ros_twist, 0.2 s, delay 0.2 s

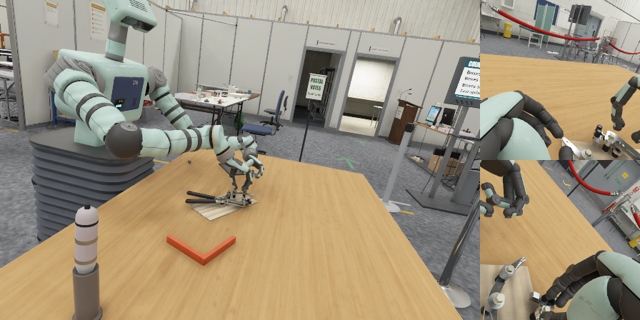R 602 -73 72, 7 4 -100, 98 16 7, 13, tips 12 26 104, 20 52 105, 5 53 105. L 615 40 73, -22 -84 -50, -97 25 0, 4, tips 14 -27 91, 15 -52 92, 5 -36 62. Base. Camera 739 -945 449, -16 94 -30, 97 21 14

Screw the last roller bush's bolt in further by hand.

right_twist: {linear: {x: -0.015, y: 0.005, z: 0.000}, angular: {x: -0.03, y: 0.03, z: 0.70}}
right_gripper: {position: 0.013}
right_thumb: {thumb_x: 0.000, thumb_y: 0.000, thumb_z: 0.000}
right_index: {index_x: 0.000, index_y: 0.000, index_z: 0.000}
right_middle: {middle_x: 0.000, middle_y: 0.000, middle_z: 0.000}
left_twist: {linear: {x: 0.000, y: 0.000, z: 0.000}, angular: {x: 0.00, y: 0.00, z: 0.00}}
left_gripper: {position: 0.005}
left_thumb: {thumb_x: 0.000, thumb_y: 0.000, thumb_z: 0.000}
left_index: {index_x: 0.000, index_y: 0.000, index_z: 0.000}
left_middle: {middle_x: 0.000, middle_y: 0.000, middle_z: 0.000}
cmd_vel: {linear: {x: 0.000, y: 0.000}, angular: {z: 0.00}}
